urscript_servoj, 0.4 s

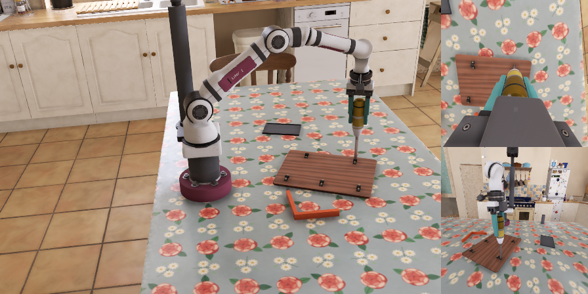R joints -8 48 61 -20 82 -83, 521 85 165, 4 7 -100, 92 -40 1, 36. Camera 45 -1306 819, 1 89 -46, 100 -4 -7
servoj([-0.1326, 0.8342, 1.0642, -0.3428, 1.4257, -1.4517])
rq_move(140)

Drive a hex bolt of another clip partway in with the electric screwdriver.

servoj([-0.1686, 0.7393, 1.2395, -0.3367, 1.2732, -1.3580])
rq_move(171)
